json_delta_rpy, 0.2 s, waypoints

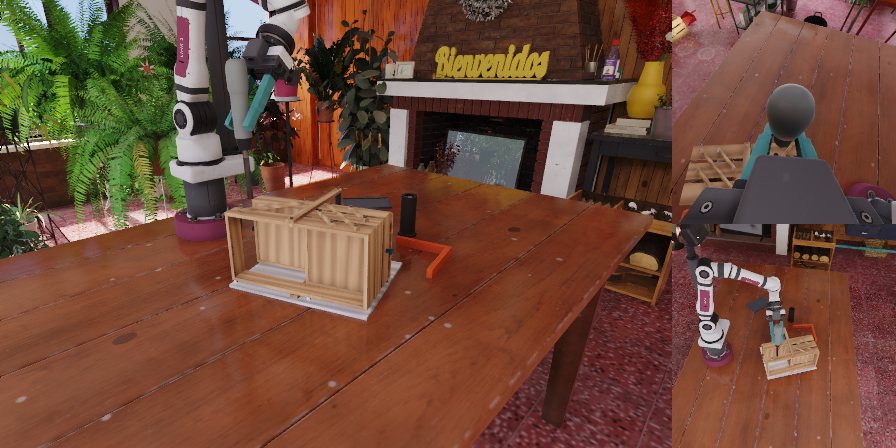R 354 -88 315, 18 -62 -77, -96 -26 -1, 29. Camera 954 -446 395, -67 65 -36, 69 72 -1

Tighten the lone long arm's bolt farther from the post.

{"arm": {"position": {"x": -18.2, "y": -4.8, "z": 1.1}, "rotation": {"roll": 0.0, "pitch": 0.4, "yaw": -0.4}, "grip": 0.00}}
